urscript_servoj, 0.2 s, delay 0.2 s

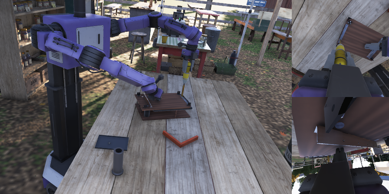R joints 86 0 60 69 -26 -26 123, 489 197 92, -2 74 -67, -100 -3 0, 2. L joints 114 52 61 79 -43 -100 25, 579 352 260, 1 -1 -100, -48 -88 0, 34. Torso joints 771. Base. Camera 1014 -883 685, -44 78 -45, 84 53 10
servoj([1.5027, -0.0027, 1.0482, 1.2072, -0.4472, -0.4611, 2.1403]) # right
rq_move(251) # right
servoj([1.9931, 0.9038, 1.0733, 1.3857, -0.7463, -1.7477, 0.4376]) # left
rq_move(164) # left
set_torso([0.771])
set_base([0.000, 0.000, 0.0000])

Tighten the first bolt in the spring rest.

servoj([1.4984, -0.0055, 1.0480, 1.2000, -0.4473, -0.4628, 2.1388]) # right
rq_move(255) # right
servoj([1.9798, 0.7766, 1.0789, 1.2638, -0.6872, -1.7670, 0.4432]) # left
rq_move(254) # left
set_base([0.000, 0.000, 0.0004])
